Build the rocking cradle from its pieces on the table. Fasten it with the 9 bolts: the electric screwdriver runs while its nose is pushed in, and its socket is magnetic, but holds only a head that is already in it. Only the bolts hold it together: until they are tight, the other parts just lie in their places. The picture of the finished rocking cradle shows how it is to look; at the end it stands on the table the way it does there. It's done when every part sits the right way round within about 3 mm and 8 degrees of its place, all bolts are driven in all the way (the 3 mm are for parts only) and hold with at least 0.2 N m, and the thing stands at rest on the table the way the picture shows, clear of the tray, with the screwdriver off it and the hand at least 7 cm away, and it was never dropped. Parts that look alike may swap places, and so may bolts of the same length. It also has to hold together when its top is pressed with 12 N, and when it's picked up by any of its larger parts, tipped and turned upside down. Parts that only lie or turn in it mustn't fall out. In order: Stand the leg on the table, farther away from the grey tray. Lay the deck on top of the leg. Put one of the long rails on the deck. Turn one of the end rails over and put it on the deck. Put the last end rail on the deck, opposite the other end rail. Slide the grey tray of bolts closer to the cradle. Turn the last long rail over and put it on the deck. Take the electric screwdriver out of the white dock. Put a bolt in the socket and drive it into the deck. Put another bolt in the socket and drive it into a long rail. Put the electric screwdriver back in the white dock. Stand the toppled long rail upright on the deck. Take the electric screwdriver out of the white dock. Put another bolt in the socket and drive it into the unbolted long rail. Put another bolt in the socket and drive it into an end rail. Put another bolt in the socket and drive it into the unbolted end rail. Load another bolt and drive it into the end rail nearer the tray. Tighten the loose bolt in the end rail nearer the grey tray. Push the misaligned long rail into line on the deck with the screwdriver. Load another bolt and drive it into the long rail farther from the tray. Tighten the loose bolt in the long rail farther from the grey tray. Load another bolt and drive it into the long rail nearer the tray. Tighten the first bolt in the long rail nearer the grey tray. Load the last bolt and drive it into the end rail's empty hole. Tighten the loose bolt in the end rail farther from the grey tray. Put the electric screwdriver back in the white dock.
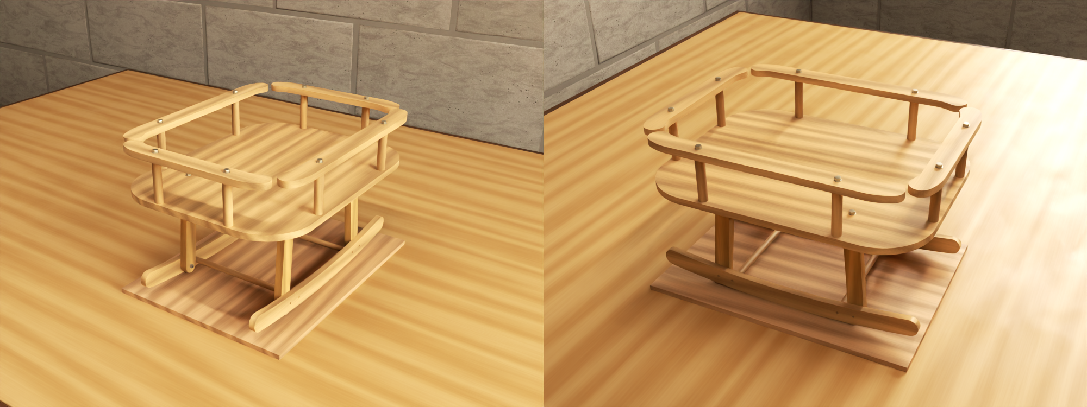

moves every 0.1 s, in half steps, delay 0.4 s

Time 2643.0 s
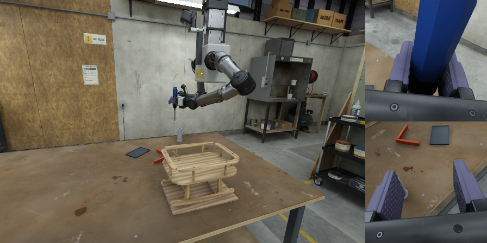C515 R476554625466527410406492534060e551545724 L481539549422501563563500578032e573503471

R449462571524494494500 L524546594500534500500e427548515
R452460572524494494500 L509536598500526500500e417550522
R453460576524494494500 L497530600500522500500e414552530
R454460577526494493500 L493526602500518500500e412552537
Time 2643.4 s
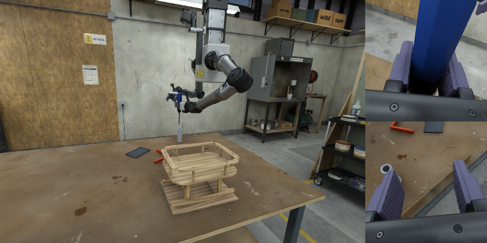C515 R470548636469540414405491530060e542540732 L491548555441501581581500559032e567503470

R453460573526492493500 L491522587500512500500e422544536
R450462570526492493500 L493516563499508499500
R452466572529492493500 L496510537499506499500e462516518
R454470575530492491500 L499504514
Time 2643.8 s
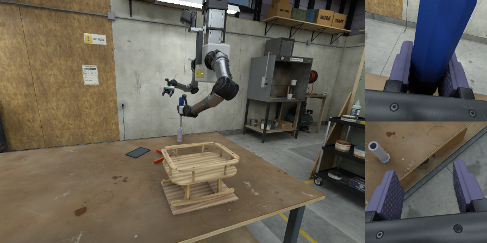C515 R459540651475556421403491524060e528527745 L494556575459501591591500541032e551513475

R453474576530490491500
R453482573532488490500
R459498562532490490500
R468516545527492491500
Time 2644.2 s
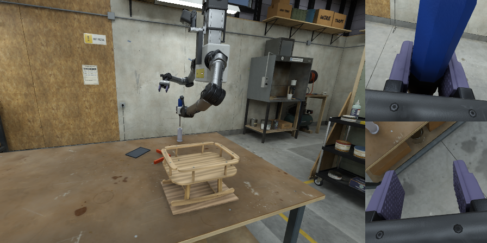C515 R450532665482570431402492518060e515510754 L492560589466502594594500534032e538521481

R483522526519494494500
hold
hold
hold
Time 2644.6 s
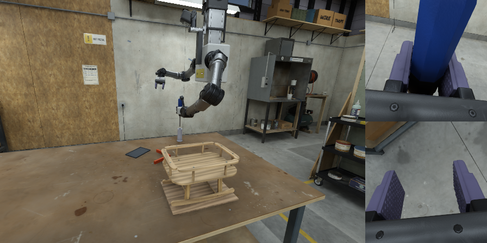C515 R439528683494587451400497508060e505497757 L492561590466502594594500534032e537521481

hold
hold
hold
hold
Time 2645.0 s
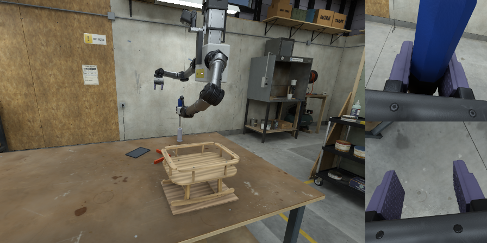C515 R437531686497591458400499505060e502498756 L492561590466502594594500534032e537521481

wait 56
L499506501
L499520499e486504505
L500536497e478504509
L500546494e477508513
L500554497e472512517
L499560499e469516523
L497558500
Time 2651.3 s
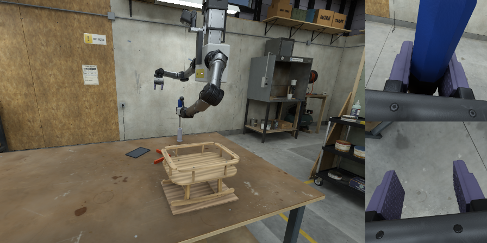C515 R437531686497591458400499505060e502498756 L492563590466502594594500534032e536521482

L499554499
L501544499
L501532501
L500522503
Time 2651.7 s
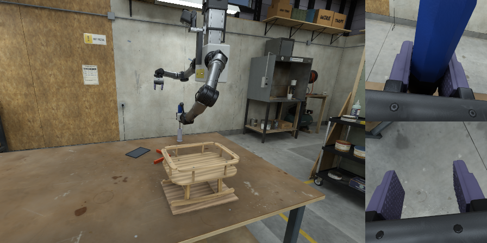C515 R437531686497591458400499505060e502498756 L492574589466501594594500534032e530524486

L500520500
L501520499
L501518499
L500514500
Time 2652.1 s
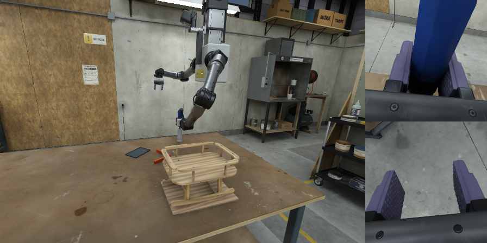C515 R437531686497591458400499505060e502498756 L492584589466502594594500534032e529528490

hold
hold
hold
hold
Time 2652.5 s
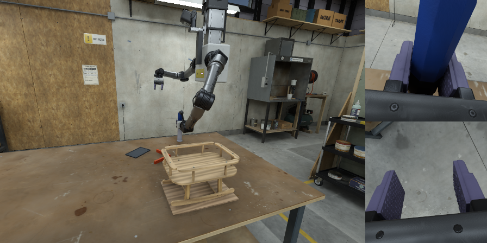C515 R437531686497591458400499505060e502498756 L492588589466501594594500534032e528530492

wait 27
L497500497
L499502499499500501528
hold
L497502497
hold
hold
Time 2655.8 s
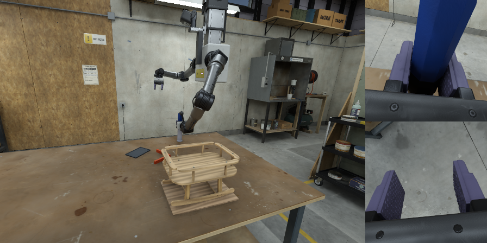C515 R437531686497591458400499505060e502498756 L493589590466501594594499534032e528530493

L501500501
hold
L503498492
L507498478
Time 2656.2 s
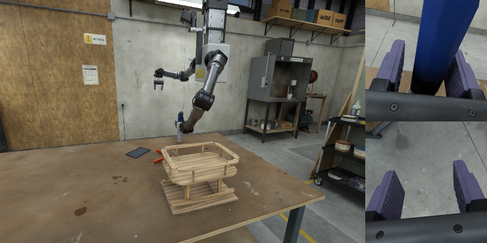C515 R437530686497591458400499505060e502498756 L492590589466502594594500534053e528531493

L513496458
L519494444
L525492439
L525492442
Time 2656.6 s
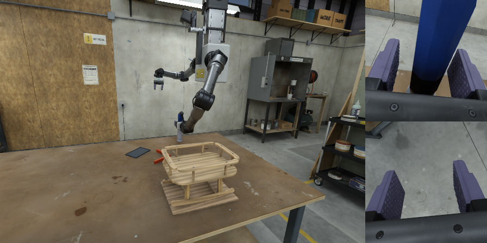C515 R437530686497591458400499505060e503498756 L492590589466502594594500534060e528530492

L520492451
L513496464
L506498480
L502500493
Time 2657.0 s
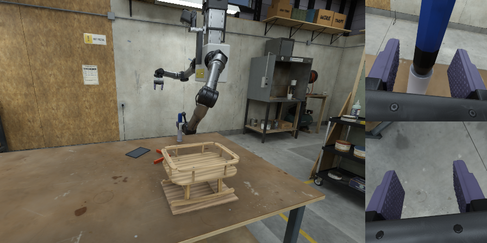C515 R437531686497591458400499505060e503498756 L497588576466502594594500534060e532525486

hold
L500500500
hold
hold
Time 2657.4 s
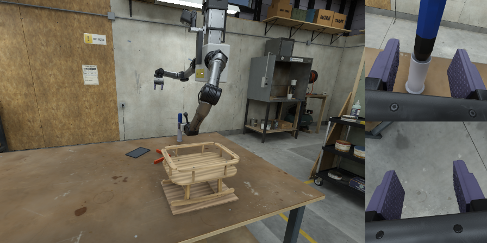C515 R437531686497591458400499505060e503498756 L500587570466502594594500534060e535521482

hold
hold
hold
hold
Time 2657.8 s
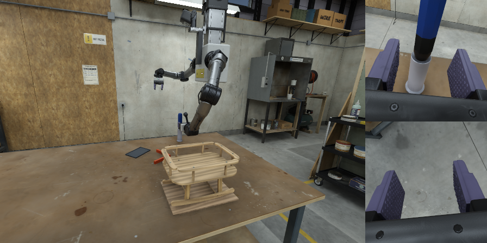C515 R437531686497591458400499505060e502498756 L500587570466502594594500534060e535521482

hold
hold
hold
hold
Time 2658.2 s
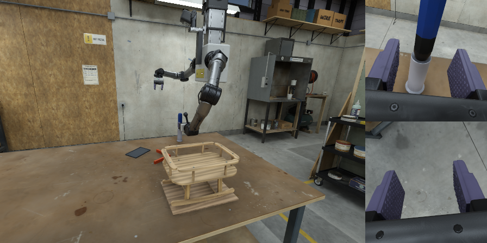C515 R437531686497591458400499505060e502498756 L500587570466502594594500534060e535521482

done
